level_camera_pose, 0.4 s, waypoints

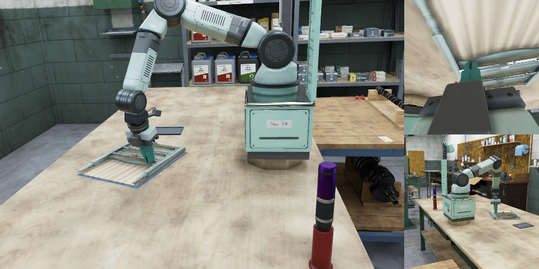R -205 485 1164, 13 96 24, -89 0 46, 5. Camera 1284, -2 33 94, 100 5 0
R449621541513596524411500546005

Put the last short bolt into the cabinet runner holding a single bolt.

R448621541513596524412500547020
